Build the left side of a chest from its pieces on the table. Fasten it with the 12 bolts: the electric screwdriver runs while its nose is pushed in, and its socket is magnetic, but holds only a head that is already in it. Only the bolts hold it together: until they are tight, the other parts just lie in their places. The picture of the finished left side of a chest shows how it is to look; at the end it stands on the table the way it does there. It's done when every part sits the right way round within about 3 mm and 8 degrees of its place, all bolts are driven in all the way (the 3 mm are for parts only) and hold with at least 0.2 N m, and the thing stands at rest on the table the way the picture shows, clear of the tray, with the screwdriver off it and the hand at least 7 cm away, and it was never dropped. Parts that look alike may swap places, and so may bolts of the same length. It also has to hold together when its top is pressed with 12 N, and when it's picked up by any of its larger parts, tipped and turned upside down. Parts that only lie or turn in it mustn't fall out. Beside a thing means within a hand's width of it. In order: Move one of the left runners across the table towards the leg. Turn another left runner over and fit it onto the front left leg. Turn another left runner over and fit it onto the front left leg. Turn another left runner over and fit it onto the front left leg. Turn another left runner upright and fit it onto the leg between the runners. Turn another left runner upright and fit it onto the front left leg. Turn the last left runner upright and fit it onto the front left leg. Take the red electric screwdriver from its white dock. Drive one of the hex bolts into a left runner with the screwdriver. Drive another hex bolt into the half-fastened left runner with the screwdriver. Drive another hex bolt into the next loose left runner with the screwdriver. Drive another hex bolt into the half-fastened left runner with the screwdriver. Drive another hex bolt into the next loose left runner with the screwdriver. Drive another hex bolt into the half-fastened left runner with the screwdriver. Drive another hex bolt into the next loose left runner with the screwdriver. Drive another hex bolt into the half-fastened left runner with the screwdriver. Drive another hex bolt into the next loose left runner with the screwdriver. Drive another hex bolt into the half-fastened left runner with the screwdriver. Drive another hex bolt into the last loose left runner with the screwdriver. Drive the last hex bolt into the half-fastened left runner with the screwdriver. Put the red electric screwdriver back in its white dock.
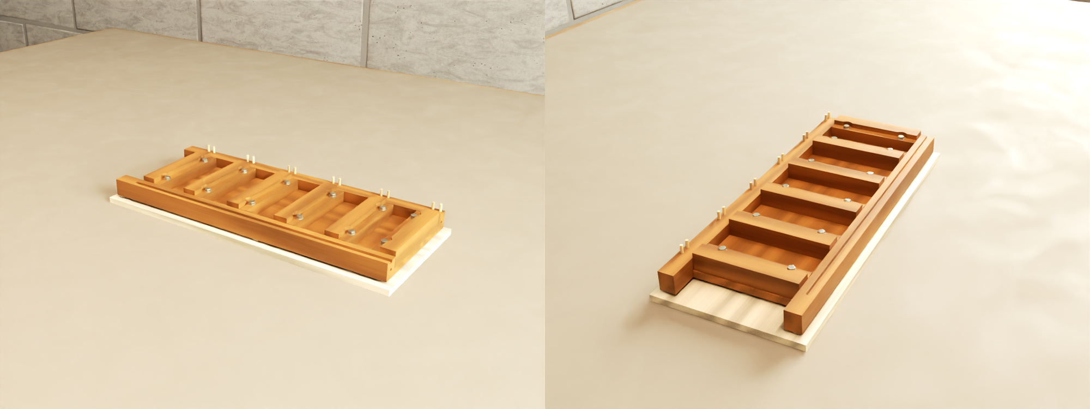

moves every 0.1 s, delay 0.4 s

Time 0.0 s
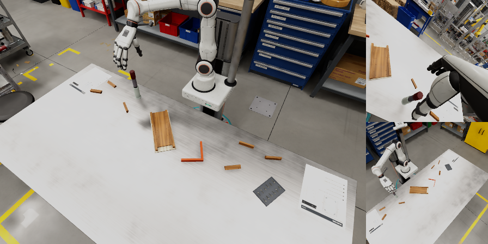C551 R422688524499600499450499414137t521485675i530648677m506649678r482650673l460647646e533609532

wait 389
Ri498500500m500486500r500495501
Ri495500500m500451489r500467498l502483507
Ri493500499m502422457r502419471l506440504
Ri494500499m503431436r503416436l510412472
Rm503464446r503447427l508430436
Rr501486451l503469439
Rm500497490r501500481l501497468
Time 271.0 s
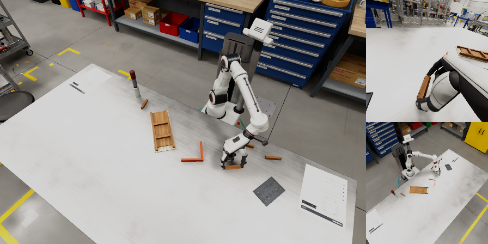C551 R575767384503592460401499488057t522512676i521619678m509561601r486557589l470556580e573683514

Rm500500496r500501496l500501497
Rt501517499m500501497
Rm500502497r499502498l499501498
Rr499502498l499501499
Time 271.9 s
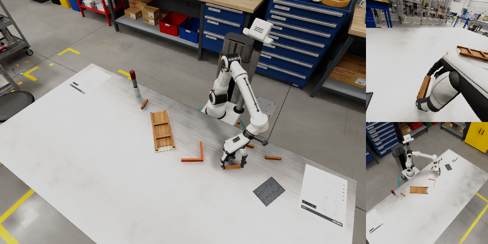C551 R575767384503592460401499488058t522512676i521619678m509563590r486560580l469559572e573683514

R501492498507492505500
R501496498509490507500
R501497498510489508500
R502498497510488508500
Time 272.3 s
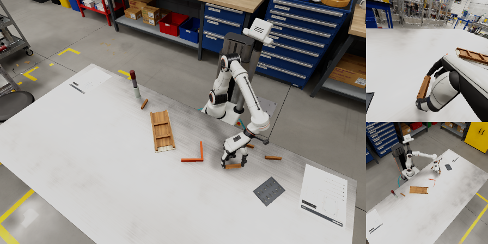C551 R575763384503593462401497486059t522512676i521619678m509564589r486561579l469559572e573683515

R502499497510488508500
R501499498510488508500
R501499498510488507500
R502499498510488507500
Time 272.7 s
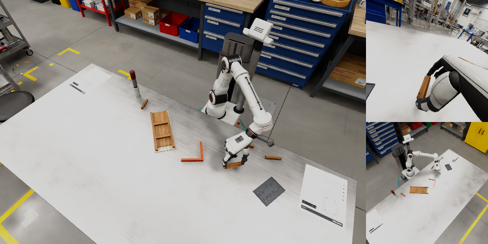C551 R575761384498597475405491471059t522512676i521619678m509564589r486561579l469559572e574684511

R502500498510489508500
R502500499509489508500
R502499498510488508500
R502499498510488508500
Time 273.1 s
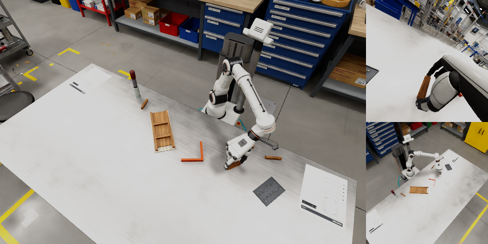C551 R575761384489599490413486452059t522512676i521619678m509564589r486561579l469559572e575685507

R502499498510488508500
R503500499510488507500
R503500499510489507500
R502501500510489508500
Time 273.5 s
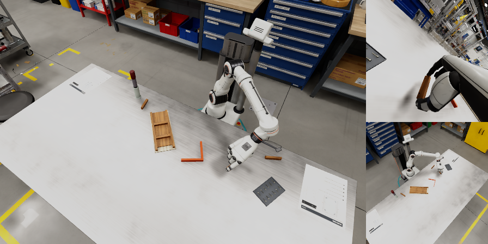C551 R576762384478597503425485435059t522512676i521619678m509564589r486561579l469559572e577686503

R502501499510488508500
R503500500509488507500
R502501500509490507500
R501503500507492506500
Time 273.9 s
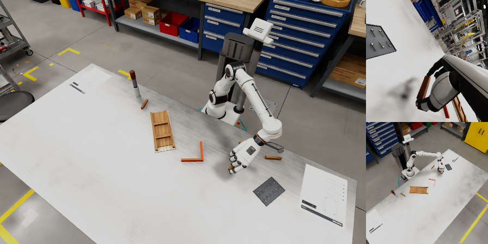C551 R576762383465593514440489421059t522512676i521619678m509564589r486561579l469559572e579688499

R501506500505494504500
R501509501503496502500
R500510501
R500508501
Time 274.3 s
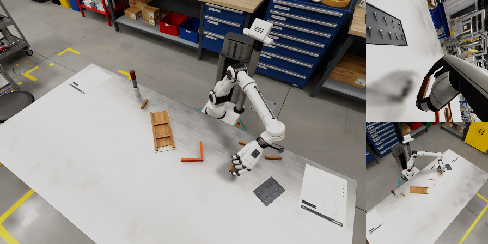C551 R576762384451585520456496410059t522512676i521619678m509564589r486561579l469559572e581689496

R500505501
R500502501500500500500
hold
hold
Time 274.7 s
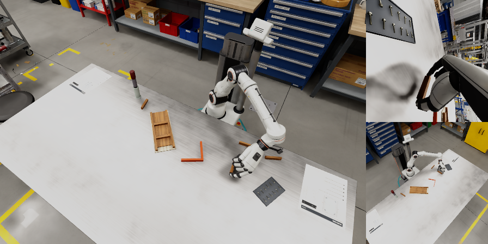C551 R576766383446582522462499408059t522512676i521619678m509564589r486561579l469559572e582690495

hold
hold
hold
hold
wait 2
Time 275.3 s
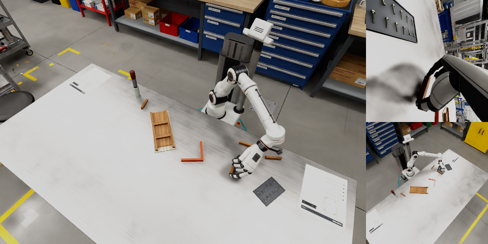C551 R576767383446582522462500408059t522512676i521620678m509564589r486561579l469559572e582690495

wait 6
Rt500511500i501489500
Rt500503500i500497500
Rt500499500i500501500
Rt500499500i500501500
Rt500498500i500502500
Rt500498500i500502500
Rt500493500i500507500m500499504r500499502l500499502
Rt500489500i500511500m500499508r501495505l501496504
Ri500511500m500499508r500497509l501497507
Ri500506500m500500509r500499505l501499505
Rm500499508r500500504l501500503
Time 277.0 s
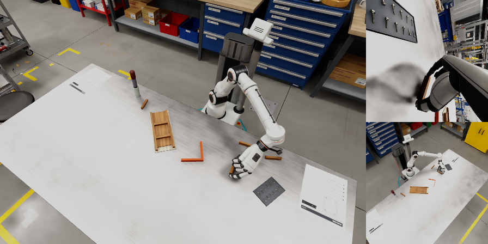C551 R576767383446582522462500408063t522509676i521622678m509564589r486561579l469559572e582690495

Rm500499507r500500503l500501504
Rm500499504l500501504
Rm500500502r500500503l500500504
Rm500500501r500500503
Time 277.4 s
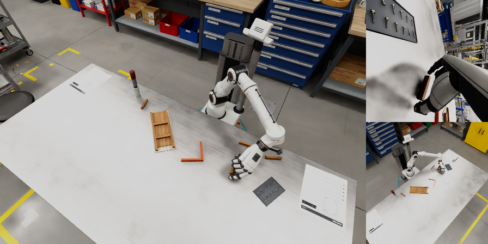C551 R576767383446582522462500408078t521499676i521634678m509563598r486557587l469556578e582690495

Rr500500503
Rr500500503l500499501
hold
hold
